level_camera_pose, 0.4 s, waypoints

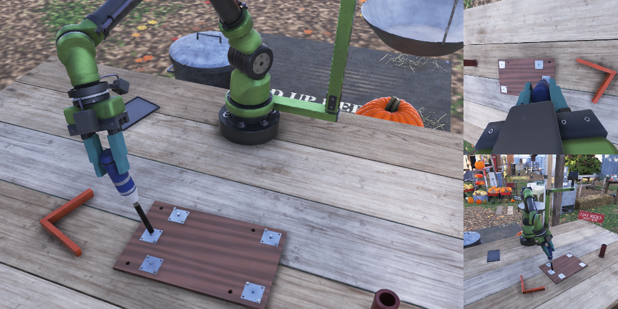R -224 535 615, 20 90 -38, -96 26 13, 34. Camera 1502, -1 64 77, 100 1 0
R444634404520590462404526513034

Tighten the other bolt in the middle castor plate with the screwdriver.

R454631407501593464400503505000
